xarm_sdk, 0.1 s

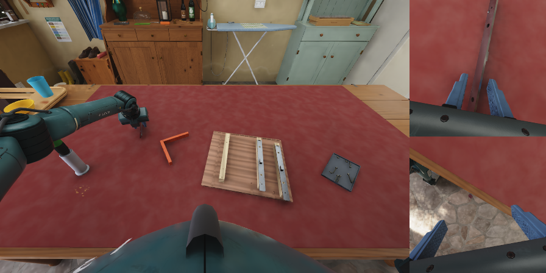R 171 -490 91, 2 -2 -100, 70 -72 3, 110. L 688 312 27, 42 12 -90, 26 -96 -1, 34. Base. Head 0 45. Camera 111 0 526, 71 0 -71, 0 -100 0
right.set_servo_cartesian([171.2, -489.9, 91.3, 178.5, 0.0, 44.2])
right.set_gripper_position(849)
left.set_servo_cartesian([688.0, 312.0, 27.2, -179.4, -25.7, 15.0])
left.set_gripper_position(263)
base.move(0.0, 0.0, 0.0)
head.move(0.0, 44.9)

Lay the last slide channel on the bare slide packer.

right.set_servo_cartesian([171.2, -490.0, 91.2, 178.5, -0.2, 44.2])
left.set_servo_cartesian([688.0, 312.0, 19.2, -179.4, -25.8, 15.0])
base.move(0.0, -0.1, 0.0)
head.move(0.2, 44.9)
